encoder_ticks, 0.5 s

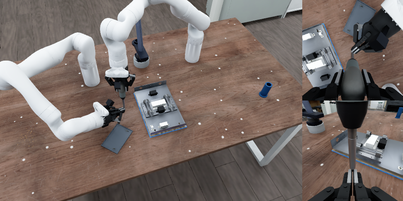R joints -49 75 -55 97 3 67 119, 392 -232 87, -42 79 -44, 89 47 0, 2. L joints 71 50 35 45 -26 90 -28, 380 -212 247, 1 0 -100, -34 -94 0, 34. Camera 1131 -337 1096, -58 21 -78, 32 95 1
1489,2903,1421,3150,2082,2809,3407,2,2858,2614,2442,2561,1755,3073,1735,34

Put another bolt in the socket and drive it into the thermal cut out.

1489,2903,1421,3149,2081,2810,3407,0,2871,2612,2477,2580,1729,3065,1527,0
